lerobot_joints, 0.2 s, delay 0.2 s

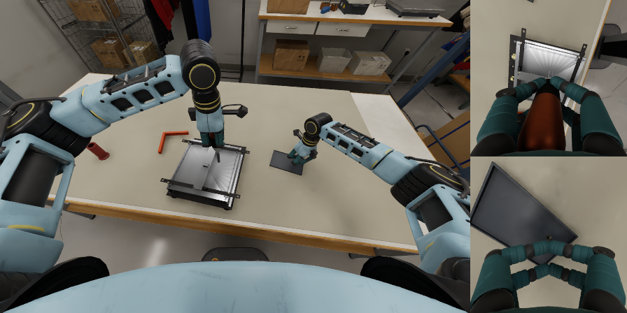R joints 56 45 -71 77 69 -82 99, 514 -291 26, -5 -2 -100, 35 -94 0, 0, tips 19 -4 108, 19 5 108, -19 5 109, -19 -5 109. L joints 86 29 -75 106 87 -102 76, 434 59 266, 5 -2 -100, -100 0 -5, 4, tips 21 10 128, 19 -11 129, -19 -2 129, -19 8 130. Torso joints 698. Base. Head 0 55. Camera 127 -1 627, 57 0 -82, 0 -100 0
{"right_j1.pos": 56.0, "right_j2.pos": 44.9, "right_j3.pos": -70.7, "right_j4.pos": 76.6, "right_j5.pos": 68.8, "right_j6.pos": -81.9, "right_j7.pos": 99.4, "right_grip.pos": 0, "right_thumb_x.pos": 18.6, "right_thumb_y.pos": -4.5, "right_thumb_z.pos": 108.0, "right_index_x.pos": 18.6, "right_index_y.pos": 5.1, "right_index_z.pos": 107.9, "right_middle_x.pos": -18.6, "right_middle_y.pos": 5.3, "right_middle_z.pos": 108.8, "right_ring_x.pos": -18.6, "right_ring_y.pos": -4.9, "right_ring_z.pos": 108.8, "left_j1.pos": 85.8, "left_j2.pos": 28.9, "left_j3.pos": -74.7, "left_j4.pos": 106.1, "left_j5.pos": 87.2, "left_j6.pos": -101.8, "left_j7.pos": 75.8, "left_grip.pos": 4, "left_thumb_x.pos": 21.4, "left_thumb_y.pos": 9.7, "left_thumb_z.pos": 127.9, "left_index_x.pos": 18.6, "left_index_y.pos": -10.6, "left_index_z.pos": 129.3, "left_middle_x.pos": -18.6, "left_middle_y.pos": -2.0, "left_middle_z.pos": 128.7, "left_ring_x.pos": -18.6, "left_ring_y.pos": 7.7, "left_ring_z.pos": 130.4, "t1.pos": 698.2, "forward.pos": 0.0, "left.pos": 0.0, "turn_left.pos": 0.0, "pan.pos": 0.0, "tilt.pos": 55.1}

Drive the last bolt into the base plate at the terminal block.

{"right_j1.pos": 56.6, "right_j2.pos": 46.3, "right_j3.pos": -70.3, "right_j4.pos": 79.4, "right_j5.pos": 69.3, "right_j6.pos": -83.4, "right_j7.pos": 98.8, "right_grip.pos": 0, "right_thumb_x.pos": 18.6, "right_thumb_y.pos": 0.6, "right_thumb_z.pos": 104.0, "right_index_x.pos": 18.6, "right_index_y.pos": -2.9, "right_index_z.pos": 101.8, "right_middle_x.pos": -18.6, "right_middle_y.pos": -5.3, "right_middle_z.pos": 100.3, "right_ring_x.pos": -18.6, "right_ring_y.pos": 5.7, "right_ring_z.pos": 100.2, "left_j1.pos": 85.9, "left_j2.pos": 28.9, "left_j3.pos": -74.6, "left_j4.pos": 106.1, "left_j5.pos": 87.4, "left_j6.pos": -101.9, "left_j7.pos": 75.8, "left_grip.pos": 0, "left_thumb_x.pos": 18.6, "left_thumb_y.pos": -5.1, "left_thumb_z.pos": 119.7, "left_index_x.pos": 18.6, "left_index_y.pos": 16.0, "left_index_z.pos": 112.3, "left_middle_x.pos": -18.6, "left_middle_y.pos": 23.9, "left_middle_z.pos": 109.4, "left_ring_x.pos": -18.6, "left_ring_y.pos": -23.5, "left_ring_z.pos": 109.2, "t1.pos": 698.4, "forward.pos": 0.0, "left.pos": 0.1, "turn_left.pos": 0.0, "pan.pos": -0.1, "tilt.pos": 55.1}
